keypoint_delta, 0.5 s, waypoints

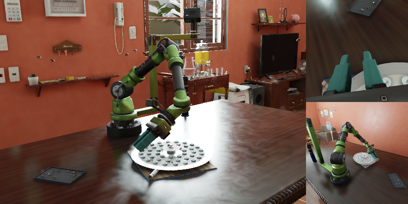R -62 383 1042, -73 60 -33, -33 11 94, 24. Camera 1228, -1 21 98, 100 3 0

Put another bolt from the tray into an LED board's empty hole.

R300471467627572501615580495
